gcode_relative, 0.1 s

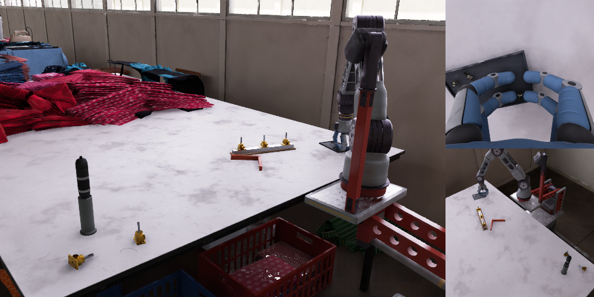R 623 -349 7, -2 -4 -100, -86 52 0, 12, tips 18 -14 130, 18 14 131, -18 14 130, -18 -14 130. Base. Camera -363 1299 635, 70 -63 -33, -66 -75 2

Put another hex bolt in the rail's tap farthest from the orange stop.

G91 G1 X-0.2 Y-0.5 Z-0.3 A0.0 B0.0 C0.0 S12.0
